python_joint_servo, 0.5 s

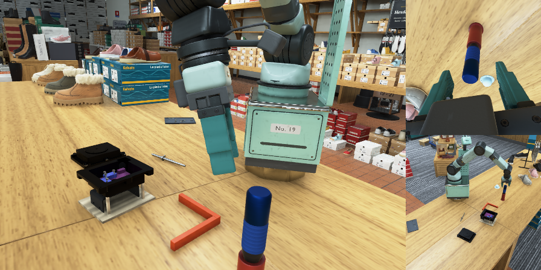R joints -63 42 12 89 13 49 62, 113 513 238, -28 13 -95, 1 -99 -14, 64. Camera 81 870 389, 17 -93 -32, -98 -19 4
arm.servo_j([-1.106, 0.732, 0.208, 1.545, 0.226, 0.847, 1.080])
arm.gripper.move(0.064)

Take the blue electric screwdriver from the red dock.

arm.servo_j([-1.240, 0.792, 0.208, 1.364, 0.070, 1.081, 1.020])
arm.gripper.move(0.067)
